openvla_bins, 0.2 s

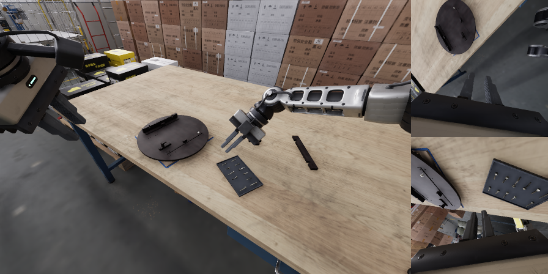R 72 34 546, -64 69 34, 67 72 -18, 11. L -239 -18 292, -2 47 88, -1 88 -47, 24. Base. Head -13 40. Camera 470, 0 -77 -64

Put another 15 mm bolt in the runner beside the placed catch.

134 136 120 104 138 136 25 128 128 128 128 128 128 55 128 128 128 128 128
